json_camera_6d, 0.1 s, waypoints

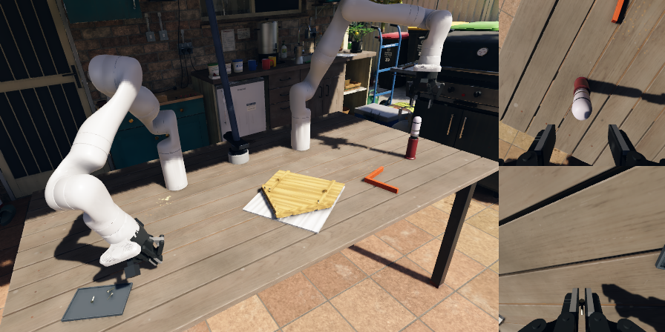R -259 250 806, 28 64 72, -93 36 5, 6. L 716 -265 1236, 7 88 47, -85 -19 50, 56. Camera 641, -7 -88 -46
{"right": {"position": [-0.259, 0.250, 0.806], "rotation": [0.225, 0.682, -0.696, -0.934, 0.355, 0.047], "gripper": 0.006}, "left": {"position": [0.716, -0.265, 1.236], "rotation": [-0.527, 0.430, -0.734, -0.847, -0.192, 0.495], "gripper": 0.056}}

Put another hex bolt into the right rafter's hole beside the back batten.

{"right": {"position": [-0.227, 0.241, 0.818], "rotation": [0.380, 0.646, -0.662, -0.872, 0.489, -0.023], "gripper": 0.003}, "left": {"position": [0.716, -0.265, 1.236], "rotation": [-0.531, 0.423, -0.735, -0.845, -0.191, 0.500], "gripper": 0.056}}
